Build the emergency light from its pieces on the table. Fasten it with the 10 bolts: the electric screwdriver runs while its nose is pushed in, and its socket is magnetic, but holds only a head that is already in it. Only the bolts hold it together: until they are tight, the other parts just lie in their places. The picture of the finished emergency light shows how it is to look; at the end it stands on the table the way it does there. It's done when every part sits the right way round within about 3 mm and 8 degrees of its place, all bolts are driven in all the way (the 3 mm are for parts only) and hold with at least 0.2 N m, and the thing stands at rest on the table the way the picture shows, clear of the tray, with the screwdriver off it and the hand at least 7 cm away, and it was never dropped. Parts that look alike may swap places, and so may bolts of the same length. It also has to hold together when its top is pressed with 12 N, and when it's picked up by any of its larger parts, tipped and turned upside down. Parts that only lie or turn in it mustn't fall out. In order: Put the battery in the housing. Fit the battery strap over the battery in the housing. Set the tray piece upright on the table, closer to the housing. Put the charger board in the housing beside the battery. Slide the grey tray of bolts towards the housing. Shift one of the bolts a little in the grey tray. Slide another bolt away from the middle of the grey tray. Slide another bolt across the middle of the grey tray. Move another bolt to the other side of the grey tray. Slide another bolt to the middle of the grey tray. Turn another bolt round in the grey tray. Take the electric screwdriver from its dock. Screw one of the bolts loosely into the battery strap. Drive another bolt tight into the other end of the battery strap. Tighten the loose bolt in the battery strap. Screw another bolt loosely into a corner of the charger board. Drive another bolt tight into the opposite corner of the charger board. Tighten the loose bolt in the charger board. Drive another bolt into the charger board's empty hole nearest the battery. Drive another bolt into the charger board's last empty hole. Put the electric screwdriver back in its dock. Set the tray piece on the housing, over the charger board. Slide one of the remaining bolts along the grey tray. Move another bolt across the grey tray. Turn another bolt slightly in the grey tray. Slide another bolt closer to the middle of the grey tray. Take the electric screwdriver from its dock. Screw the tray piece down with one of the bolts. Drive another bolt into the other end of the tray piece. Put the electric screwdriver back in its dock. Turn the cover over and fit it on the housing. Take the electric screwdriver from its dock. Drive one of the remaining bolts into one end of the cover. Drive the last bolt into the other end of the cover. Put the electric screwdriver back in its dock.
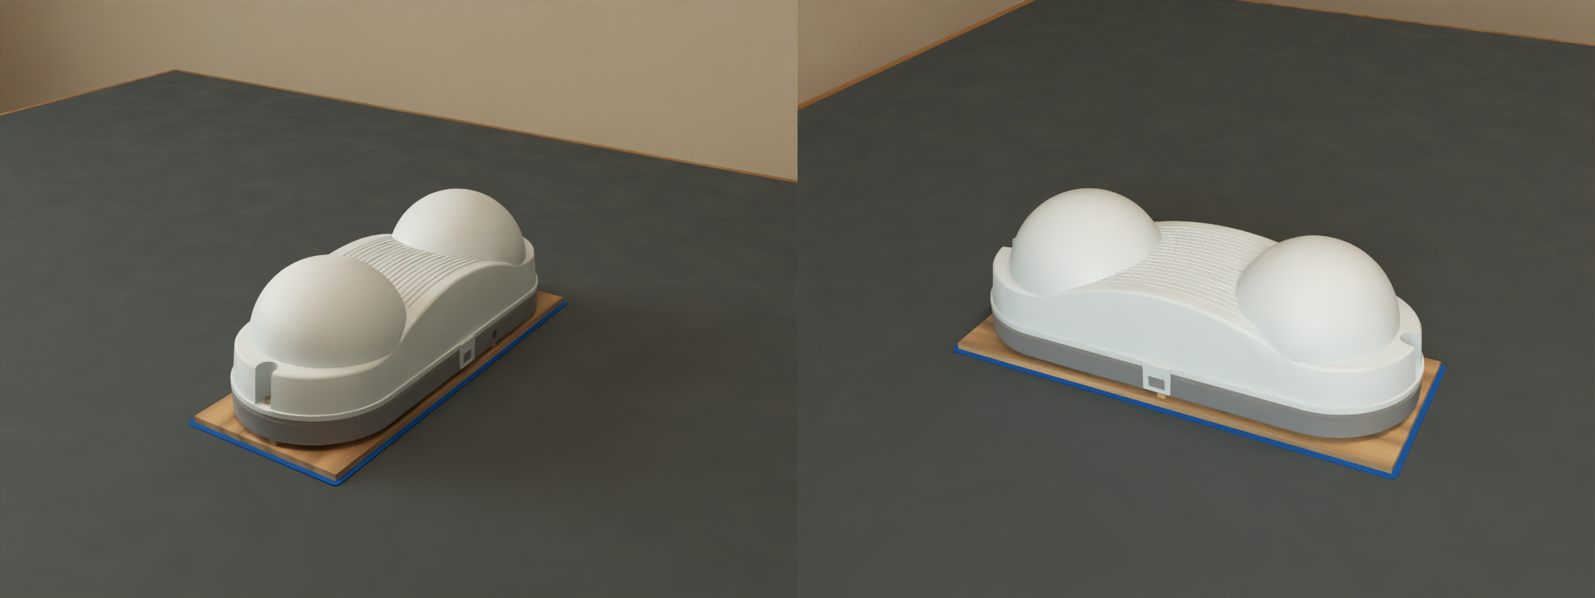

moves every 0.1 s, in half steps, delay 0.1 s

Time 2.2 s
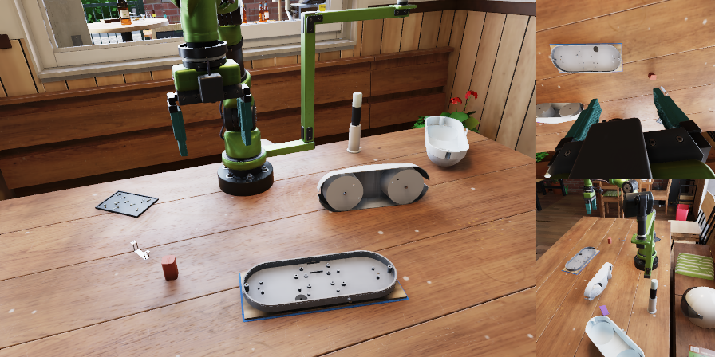C529 R476561389500600500404500471094e477513466

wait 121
R498490501500500500460
R496468502500500500460
R487472502500500500460
R467518501502498499500
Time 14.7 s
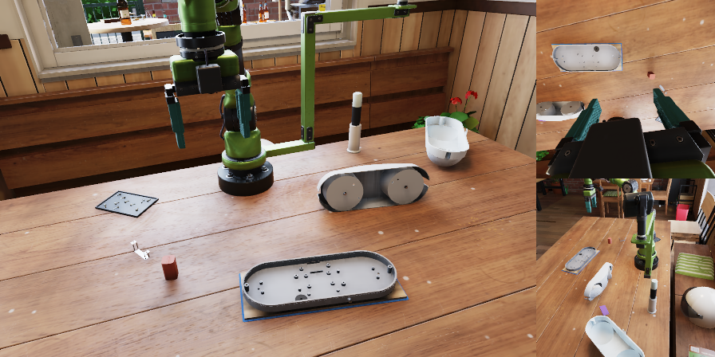C529 R475557389500600500404500471094e477513466

R454564503504494498500
R453586505504494498460
R457592503501494497468
R457594503500496496500
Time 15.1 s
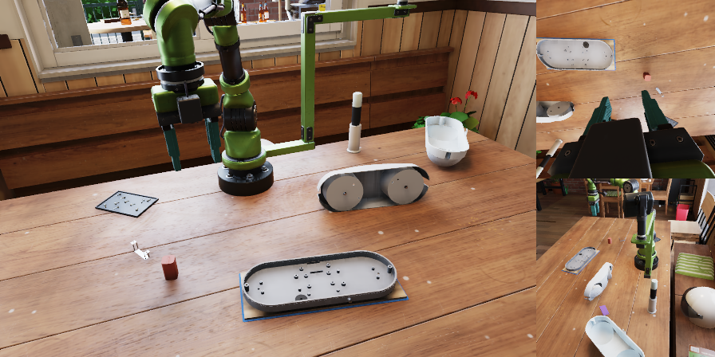C529 R466571390502600502406502467048e474514466

R458594505501498493500
R458594505501498493500
R458592505499500494500
R458590505497502495500
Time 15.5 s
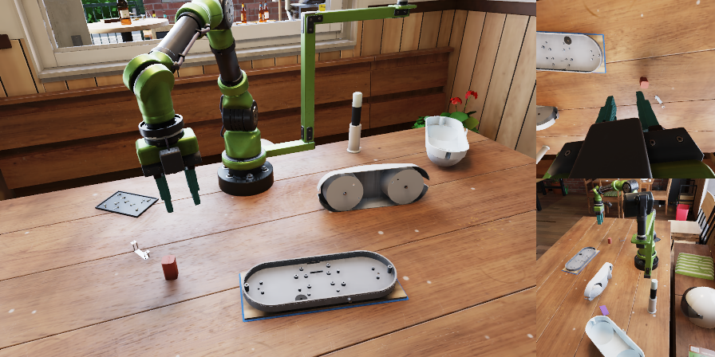C529 R456592391507600503407507465038e471515463

R460584504497502495500
R465576502498502496500
R470568502497504499500
R475558504497504499500
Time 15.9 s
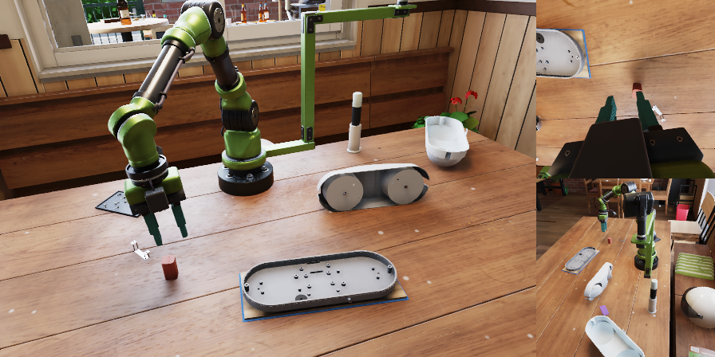C529 R448610392510599501406510467038e466519458

R479550504
R484540499
R488528499
hold
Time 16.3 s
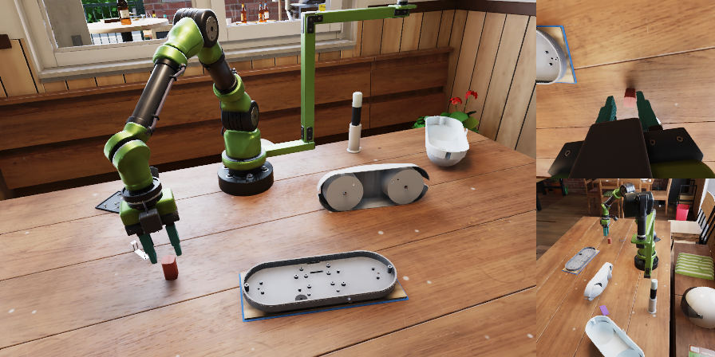C529 R444621392511599500406510468038e462522454

hold
hold
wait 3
R500500500499500498500
hold
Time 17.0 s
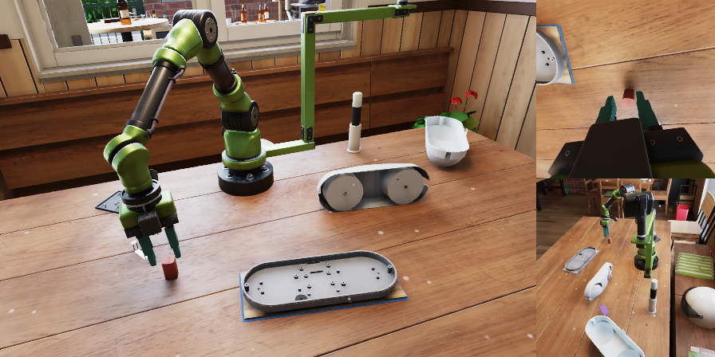C529 R443621392510599500406510468038e462523453

hold
hold
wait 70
R500502504508502503500
R497504513526510507500
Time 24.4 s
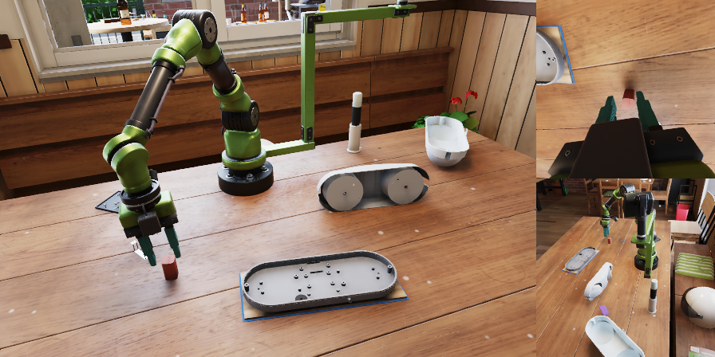C529 R443621392511599501406511468038e462523453

R495506516542514513500
R494508519549516514500
R495508516550516515500
R495510513550514520500
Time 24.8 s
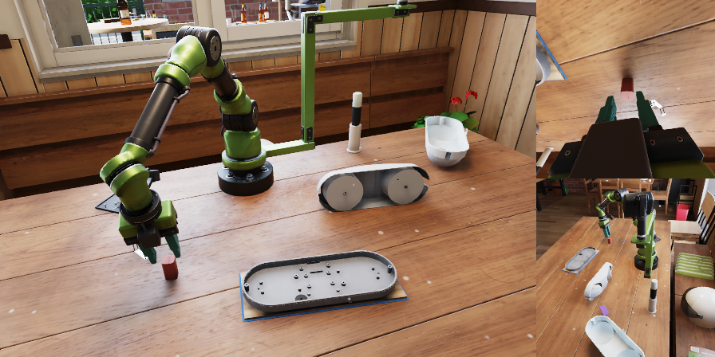C529 R442623396504595531402510482038e464530444

R499516512545512518500
R501524506531510514500
R500524504521506510500
hold
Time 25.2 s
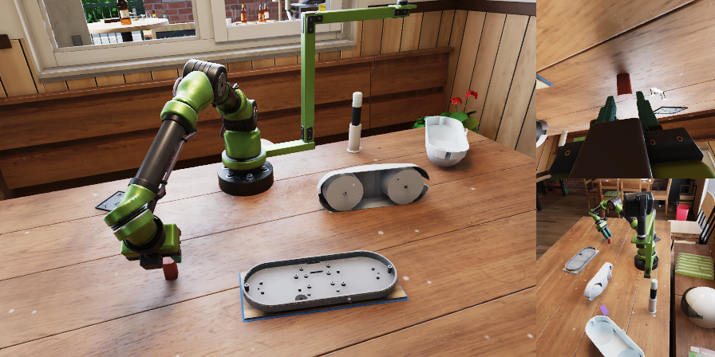C529 R442627398496582557400501492038e467544432

hold
hold
hold
hold
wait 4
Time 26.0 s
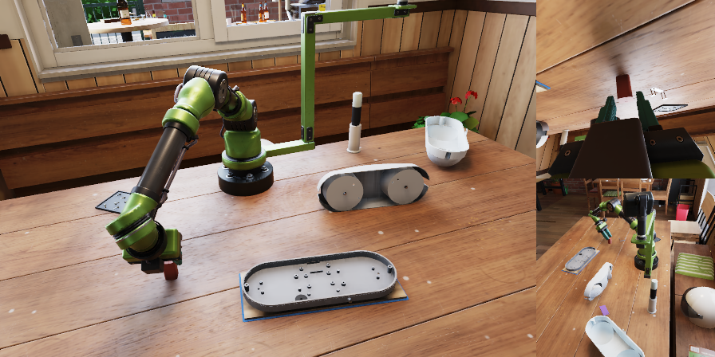C529 R442627398496581559400500492038e468547430

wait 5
R500506500
R500512500
R500516500
R500518500500502500500
R500518500
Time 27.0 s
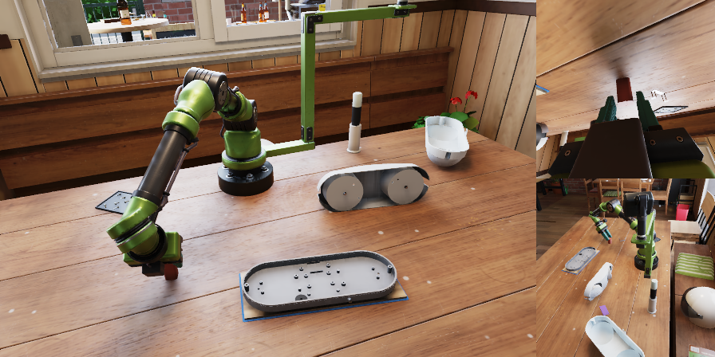C529 R442630398496581559400500492038e467548429

R500516500
R500512500
hold
hold
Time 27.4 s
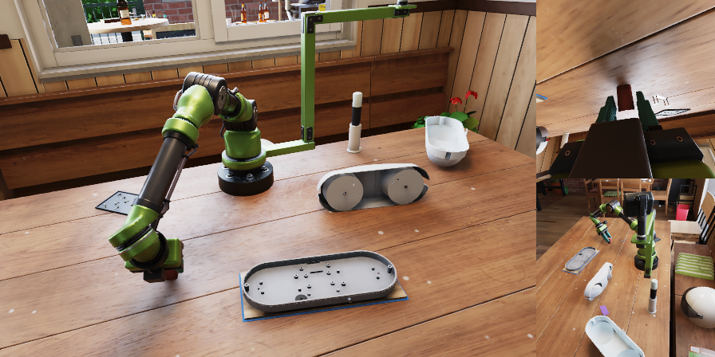C529 R442633398496581559400500493038e467549429

R500500500500500500495
hold
hold
R500500500500500500495
hold
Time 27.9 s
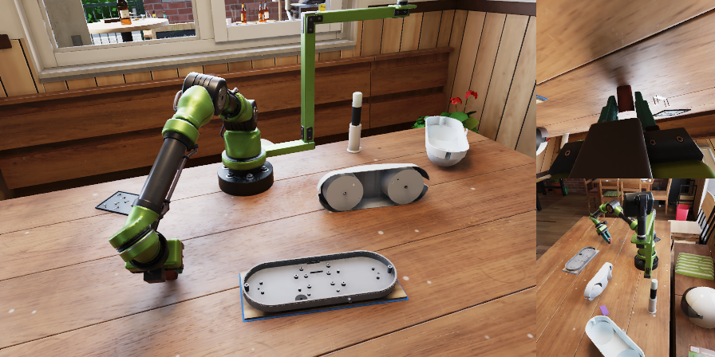C529 R442633398496581559400500493033e467550429

R500500500500500500495
hold
R500500500500500500495
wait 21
R501486502
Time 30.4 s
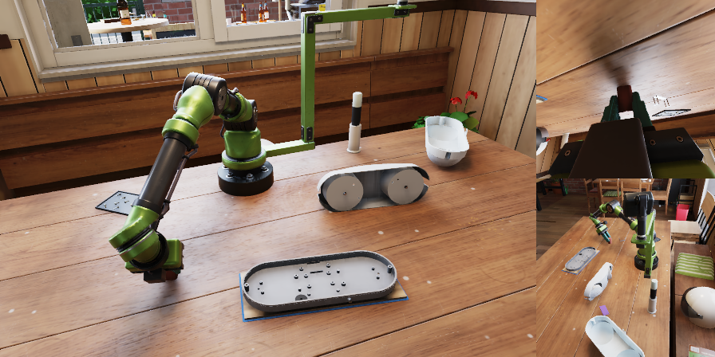C529 R442633398496581559400500493026e467550429

R503464501
R521452505495504512500
R546452513488512526500
R564464517482518536500
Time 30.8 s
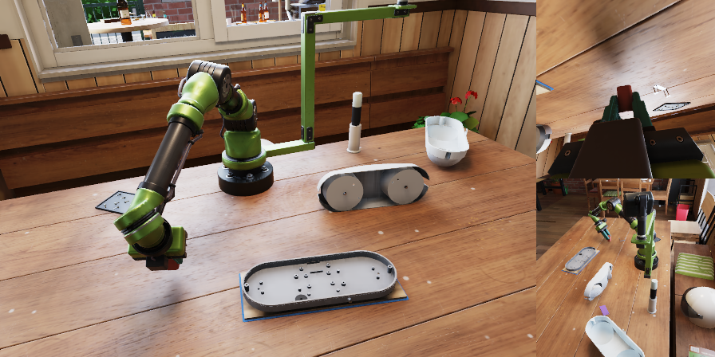C529 R445625399493582556400494496026e469544431

R572480520477522543500
R578490522471524546500
R580496521469526545500
R578498522465526542500
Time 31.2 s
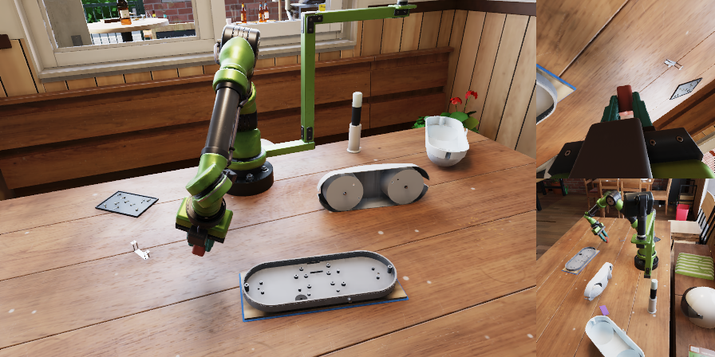C529 R461621404473586542408463516026e485530442

R576500523462526541500
R578502522461526537500
R578502522458526537500
R578500522454526534500
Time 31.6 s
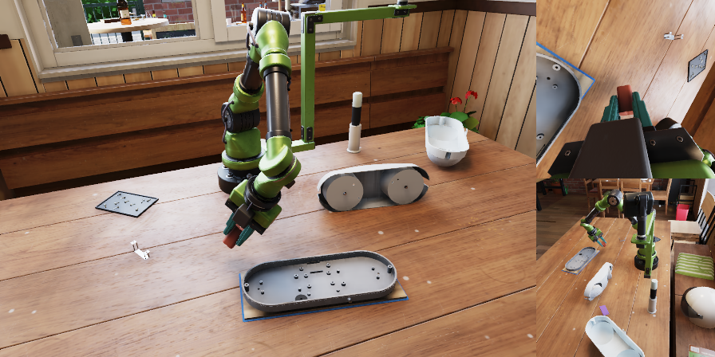C529 R479622409453585524428448546026e500524454

R577500524453524530500
R579502523451522527500
R579502523450522525500
R579504523448522521500
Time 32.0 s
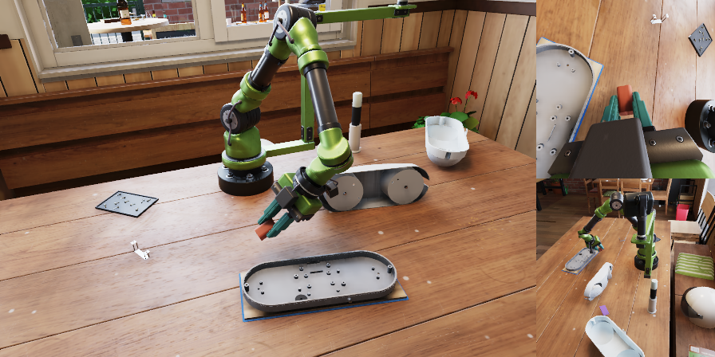C529 R496622414437577503450456575026e514524465

R576506523445520520500
R572510520446516518500e562534539
R570518519449514514500e550536524
R557530516460510509500e538538505
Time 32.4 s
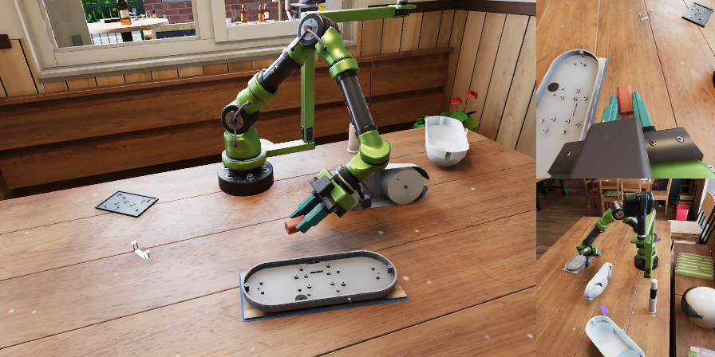C529 R510623418426566486465481592026e528530475

R538540510476506505500e529536490
R521542505487502502500e517530480
R506538504
R501526502
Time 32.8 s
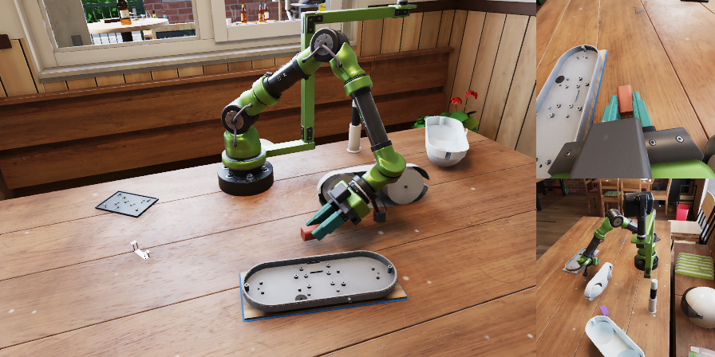C529 R520631421422558476470499595026e535538474

hold
hold
R500500500
hold
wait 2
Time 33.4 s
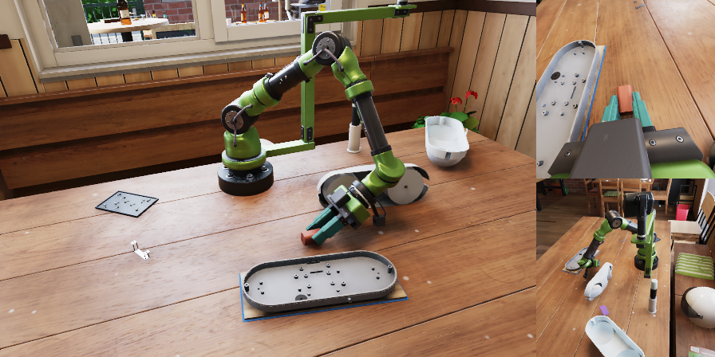C529 R520634421422558476470500595026e536539473

R500500500500502500500
hold
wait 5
R500502500
R500506500
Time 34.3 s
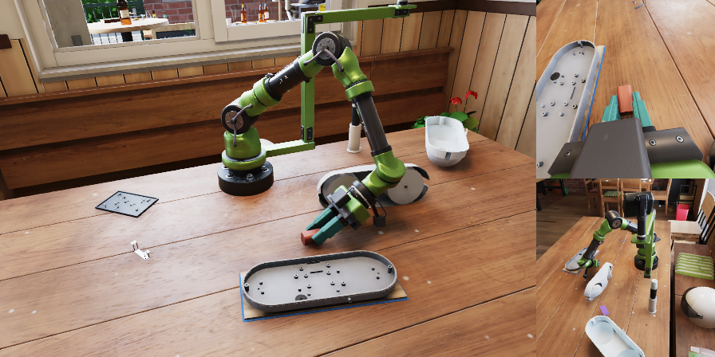C529 R520634421422558476471500596026e536540473

R500506500
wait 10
R500500500500500500514
R500500500500500500509
hold
hold
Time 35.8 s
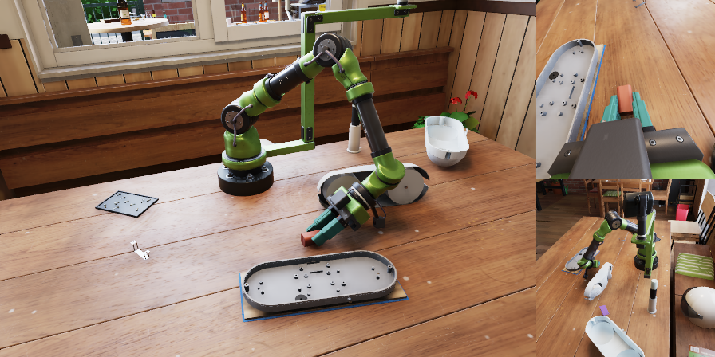C529 R520635421422558476471500596026e536540473

hold
hold
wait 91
R500484500502498499500
R500462500504498500524
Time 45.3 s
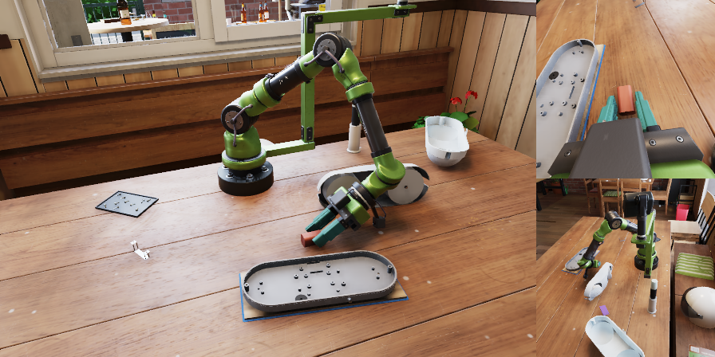C529 R520635421422558476471500596035e536540473

R500464500521494496500
R500482500539486489500
R500494500548480485500
R500496500550476484500
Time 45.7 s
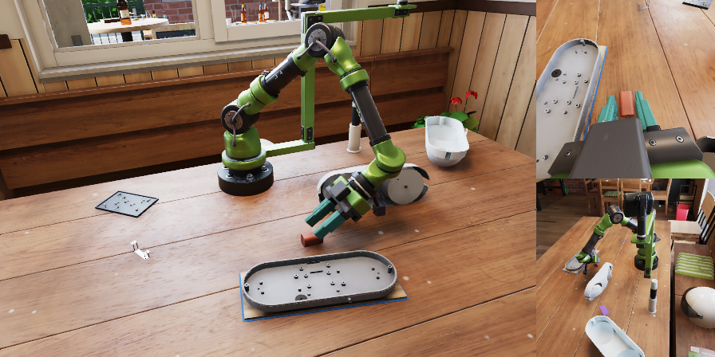C529 R520629421425563480467490594035e530534472

R500496500548474480500
R500496500547470477500
R499496498543468474500
R499496498540466473500
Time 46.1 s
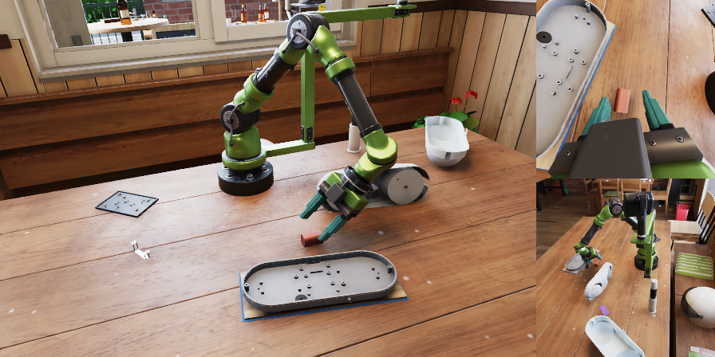C529 R520628421439579495443461573059e520528466

R497496499535462471500
R497498499531460469500
R497500499527458469500
R498502501522458467500
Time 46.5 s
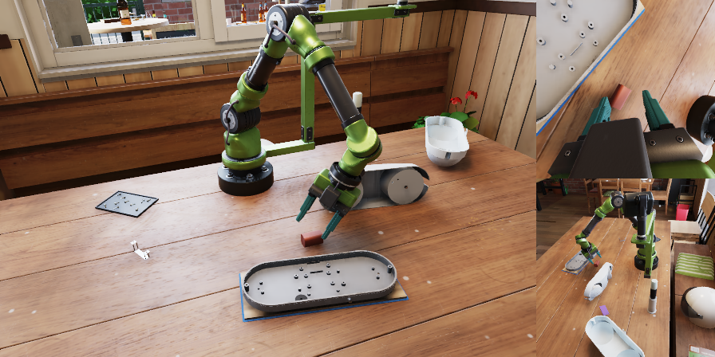C529 R519627421458591504418461542059e509522464

R498504501517456467500
R500504500511452468500
R500504500505450469500
R500504500500450469500
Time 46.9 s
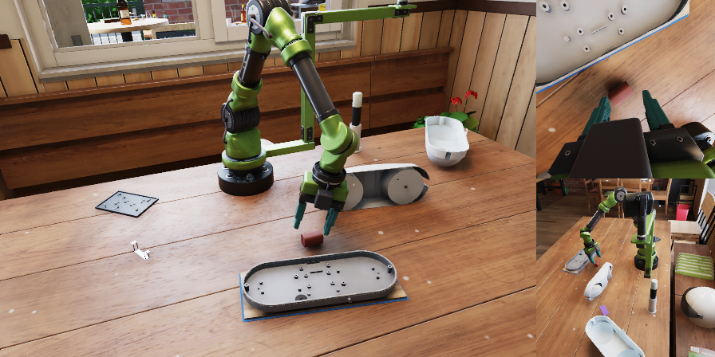C529 R519628421477597506403477510059e498518463

R500508500496458475500
R500516500494468483500
R501514502497482490500
R500506500498494496500
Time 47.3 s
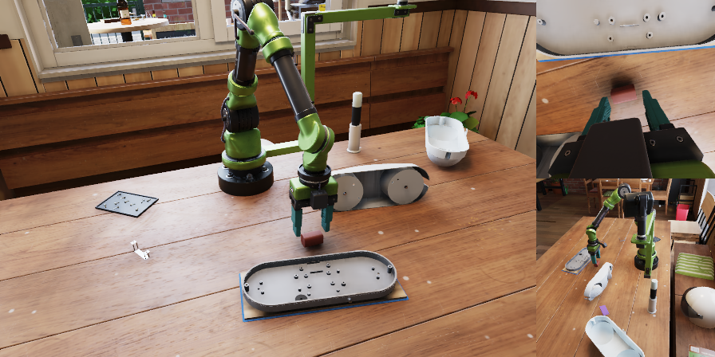C529 R519630421498600500403498474059e491516464

hold
R500500500500500500500
hold
hold
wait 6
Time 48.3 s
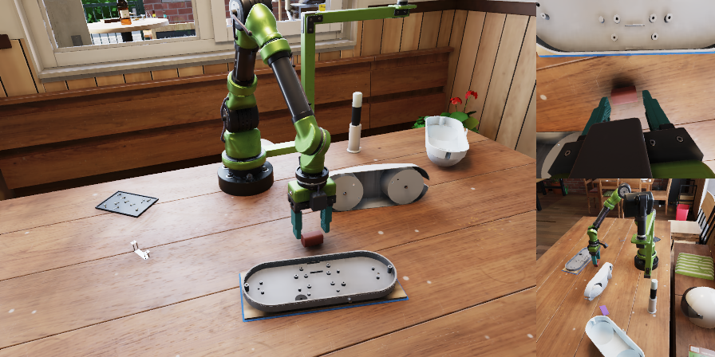C529 R519631421500600500404500471059e491516464

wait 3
R500502500
R500508500
R501514502
R503516501500498500500
R503514501
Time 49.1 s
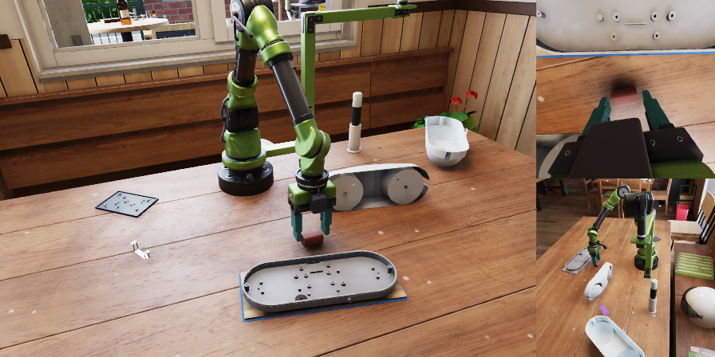C529 R519633421500600500404500471059e491516463

R502508499
hold
hold
R500500500500500500495
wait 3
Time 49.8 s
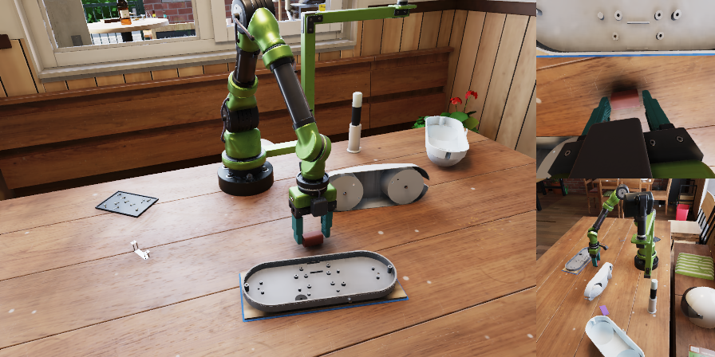C529 R520635421500600500404500471059e492517462

hold
R500500500500500500495
hold
R500500500500500500495
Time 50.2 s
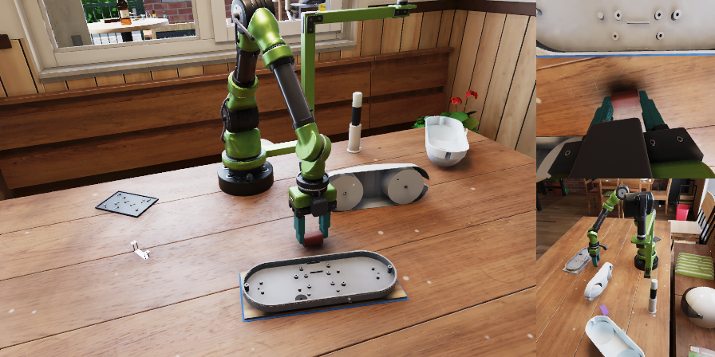C529 R520635421500600500404500471049e492517462

hold
R500500500500500500495
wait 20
R500496500
R500480500
R500464496
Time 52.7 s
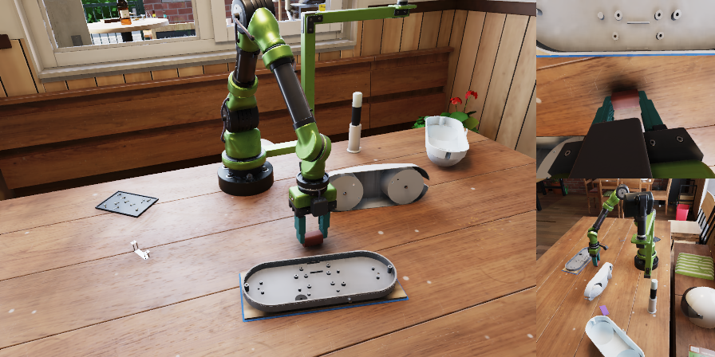C529 R520635421500600500404500471046e492517462

R498456474500506500500
R497456453502510499500
R498466436503512501500
R498480428501514502500
